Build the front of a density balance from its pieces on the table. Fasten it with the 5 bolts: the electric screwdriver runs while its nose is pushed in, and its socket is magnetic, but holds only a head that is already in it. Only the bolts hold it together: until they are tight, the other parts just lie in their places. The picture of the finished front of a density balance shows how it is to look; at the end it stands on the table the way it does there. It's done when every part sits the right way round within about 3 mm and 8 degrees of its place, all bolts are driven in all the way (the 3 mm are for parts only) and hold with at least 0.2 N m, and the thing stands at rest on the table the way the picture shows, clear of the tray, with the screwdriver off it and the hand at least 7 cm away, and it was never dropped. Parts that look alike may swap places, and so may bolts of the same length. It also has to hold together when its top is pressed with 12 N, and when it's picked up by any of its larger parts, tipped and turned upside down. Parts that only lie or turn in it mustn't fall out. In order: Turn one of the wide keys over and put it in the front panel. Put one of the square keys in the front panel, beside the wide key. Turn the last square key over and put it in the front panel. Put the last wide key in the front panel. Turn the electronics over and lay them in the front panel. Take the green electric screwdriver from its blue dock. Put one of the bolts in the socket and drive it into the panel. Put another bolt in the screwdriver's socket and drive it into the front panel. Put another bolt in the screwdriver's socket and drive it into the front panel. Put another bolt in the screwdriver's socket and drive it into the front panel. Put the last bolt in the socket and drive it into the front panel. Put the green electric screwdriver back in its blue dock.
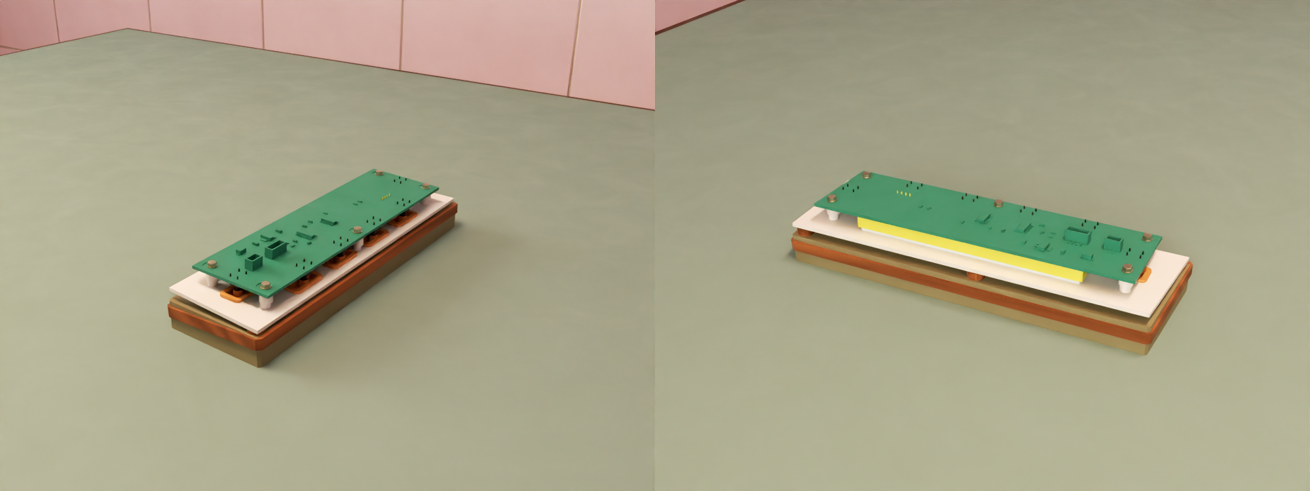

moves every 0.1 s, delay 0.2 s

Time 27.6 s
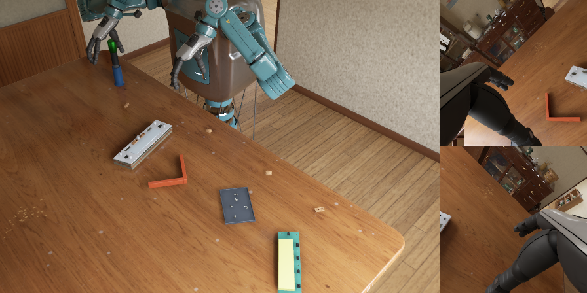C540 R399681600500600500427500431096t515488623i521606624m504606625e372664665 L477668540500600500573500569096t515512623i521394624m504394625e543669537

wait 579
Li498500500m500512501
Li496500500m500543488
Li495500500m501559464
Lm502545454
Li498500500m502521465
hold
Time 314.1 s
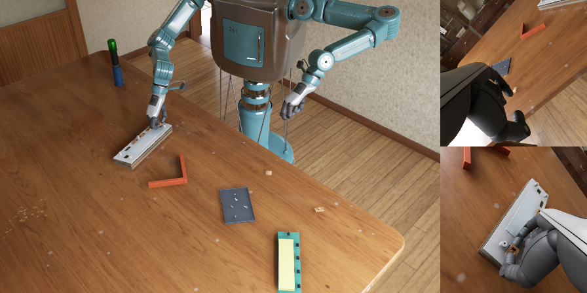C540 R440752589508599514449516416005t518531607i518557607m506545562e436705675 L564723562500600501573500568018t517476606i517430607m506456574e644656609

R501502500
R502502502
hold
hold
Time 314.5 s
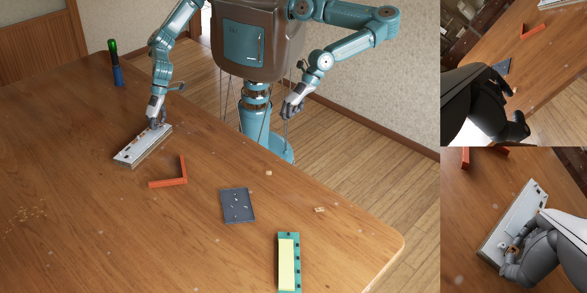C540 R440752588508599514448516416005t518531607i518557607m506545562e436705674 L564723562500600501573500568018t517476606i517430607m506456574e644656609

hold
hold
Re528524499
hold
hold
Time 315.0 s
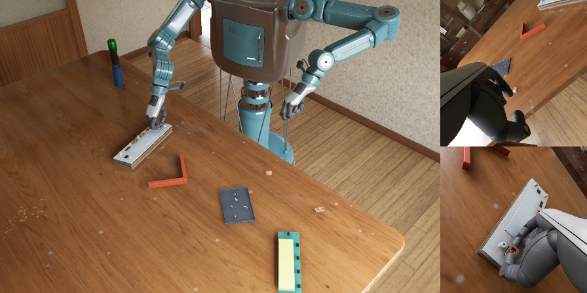C540 R440752589507599514449516416005t518531607i518557607m506545562e436705674 L564723562500600501573500568018t517476606i517430607m506456574e644656609

hold
hold
hold
hold
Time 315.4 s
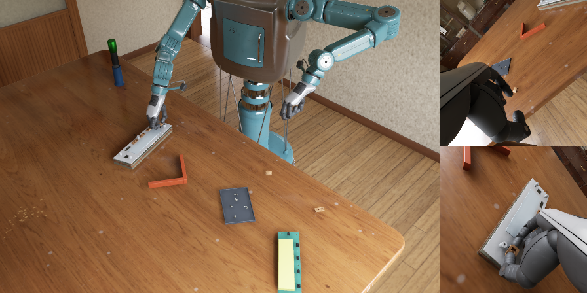C540 R440752589508599514449516416005t518531607i518557607m506545562e443711674 L564723562500600501573500568018t517476606i517430607m506456574e644656609

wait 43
R499501501
R499500501
hold
R500499500
R500499500
R500499500499499499500
hold
hold
hold
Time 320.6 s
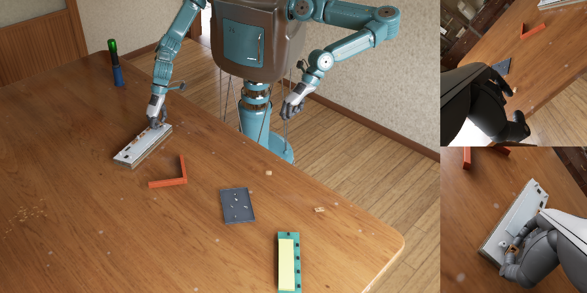C540 R440751589508599514449517416005t518531607i518558607m506545562e443711675 L564723562500600501573499568018t517476606i517430607m506456574e644656609

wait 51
R500501500
R500502500
R500502500
R500502500
hold
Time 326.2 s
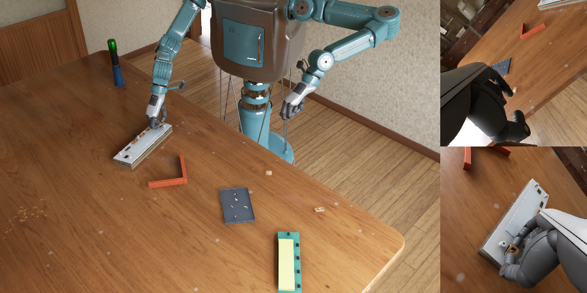C540 R440752589509599514449516415005t518531607i518557607m506545562e443711675 L564723562500600501573499568018t517476606i517430607m506456574e644656609

R500502500
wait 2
R499502499
R499502498
hold
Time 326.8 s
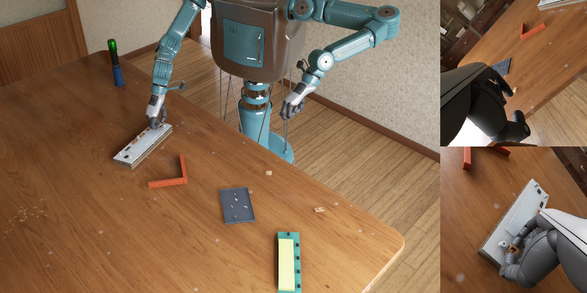C540 R440752589508599514449516415005t518531607i518557607m506545562e443711675 L564723562500600501573500568018t517476606i517430607m506456574e644656609

R501502499
R502502501
R502502502
R502502503
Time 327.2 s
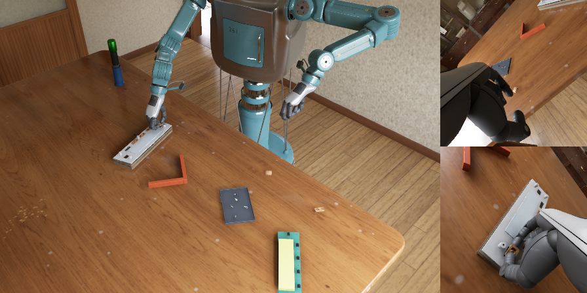C540 R440752588508599513449516415005t518531607i518557607m506545562e443711674 L564723562500600501573500568018t517476606i517430607m506456574e644656609

R501502503
R499502502
R498502501
R497502500
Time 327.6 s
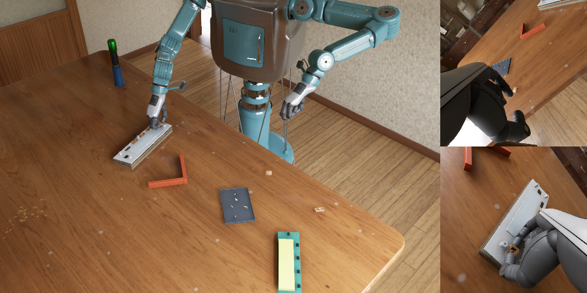C540 R441752589508599513449516415005t518531607i518557607m506545562e443712675 L564723562500600501573500568018t517476606i517430607m506456574e644656609

R497502499
R498502498
R500502498
hold
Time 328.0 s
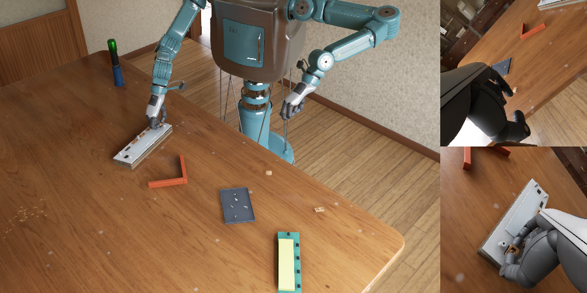C540 R440752589508599514450516415005t518531607i519557607m506545562e443711675 L564723562500600501573500568018t517476606i517430607m506456574e644656609

R501502501
R501502502
hold
R501502501
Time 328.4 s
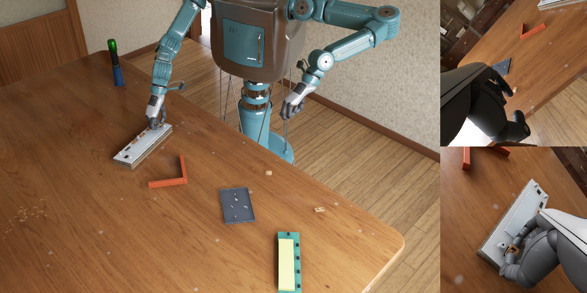C540 R440752588508599513449516415005t518531607i518557607m506545562e443711675 L564723562500600501573500568018t517476606i517430607m506456574e644656609

hold
Re524514497
hold
hold
hold
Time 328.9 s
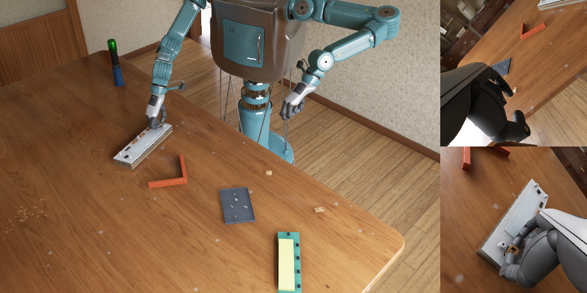C540 R440752588508599513449516415005t518531607i518557607m506545562e446714674 L564723562500600501573499568018t517476606i517430607m506456574e644656609

Rt500502499
Rt500501499i500498499m500500501
Rt500497500i500504500m500499505
Rt499493499i498511500m500499509
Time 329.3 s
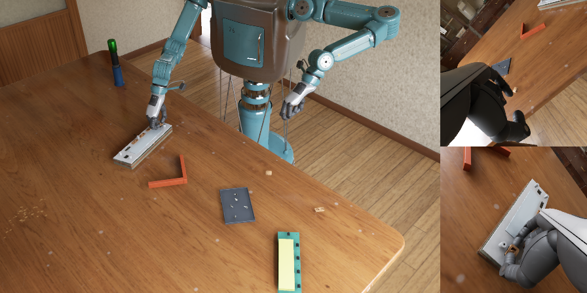C540 R440752589509599513449516415005t518531607i518557607m506545562e449715674 L564723562500600501573500568018t517476606i517430607m506456574e644656609

Rt499492501i498513501m500501508
Rt499493501i498513501m500500506
Rt500496500i499509501m500499504
Rt500498499i499508501
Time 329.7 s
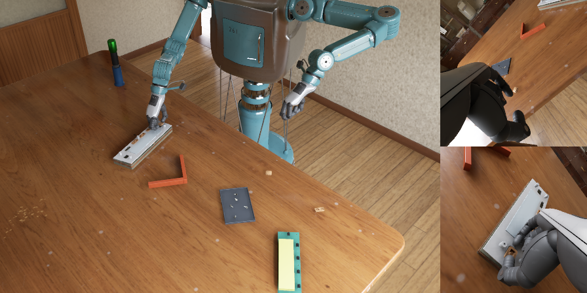C540 R440752589508599514449516415014t517525607i518565607m506544570e449715674 L564723562500600501573500568018t517476606i517430607m506456574e644656609

Rt500499498
Rt499500499i499507502
Rt499501499
Ri499507503
